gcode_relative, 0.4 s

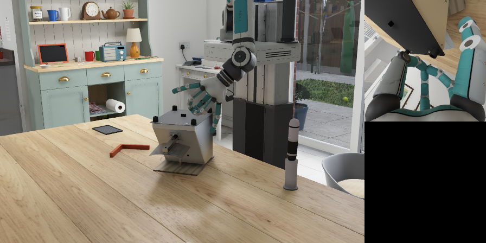R 497 272 234, 55 -44 -70, 72 68 13, 1, tips 0 -8 132, 95 -31 141, 6 7 132, -6 5 132, -96 -31 142. Base. Camera 1339 1481 571, -54 -81 -24, -83 56 -2

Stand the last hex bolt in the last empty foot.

G91 G1 X-1.1 Y-0.3 Z-2.9 A-9.6 B-16.3 C0.3 S0.0
